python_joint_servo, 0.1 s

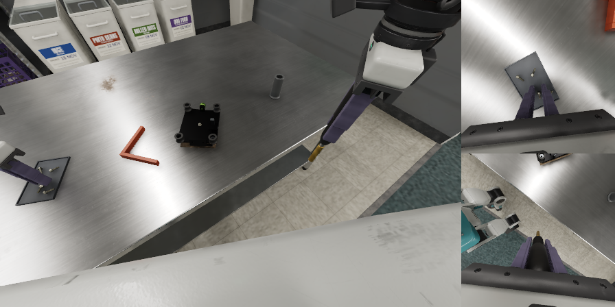R joints 99 63 -73 125 -72 108 13, 340 -260 219, 0 0 -100, 79 -62 0, 34. L joints 53 72 -53 85 -101 90 -8, 444 500 25, 0 0 -100, -30 -95 0, 19. Torso joints 283. Camera 140 -12 480, 55 -9 -83, -17 -99 0
right.servo_j([1.727, 1.105, -1.267, 2.181, -1.249, 1.885, 0.235])
right.gripper.move(0.034)
left.servo_j([0.917, 1.253, -0.932, 1.487, -1.762, 1.566, -0.132])
left.gripper.move(0.019)
torso.move(0.283)

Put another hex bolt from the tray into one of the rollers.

right.servo_j([1.729, 1.104, -1.266, 2.180, -1.247, 1.887, 0.236])
right.gripper.move(0.024)
left.servo_j([0.907, 1.252, -0.935, 1.484, -1.765, 1.552, -0.132])
left.gripper.move(0.020)
